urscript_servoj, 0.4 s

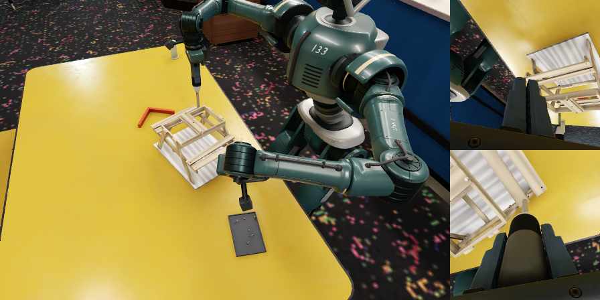R joints 93 65 -86 117 94 -96 57, 396 -279 272, 0 0 -100, -9 -100 0, 36. L joints 91 59 -89 91 126 -91 92, 431 242 287, -29 -51 -81, 87 -50 0, 2. Torso joints 425. Base. Camera 667 712 885, -26 -66 -70, -93 37 0
servoj([1.6208, 1.1390, -1.4952, 2.0449, 1.6489, -1.6718, 0.9997]) # right
rq_move(173) # right
servoj([1.5923, 1.0375, -1.5539, 1.5856, 2.2076, -1.5848, 1.6091]) # left
rq_move(251) # left
set_torso([0.425])
set_base([0.000, 0.000, 0.0000])

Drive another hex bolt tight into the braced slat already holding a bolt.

servoj([1.6210, 1.1385, -1.4933, 2.0593, 1.6455, -1.6725, 1.0148]) # right
rq_move(255) # right
rq_move(254) # left
set_base([0.000, 0.000, 0.0001])
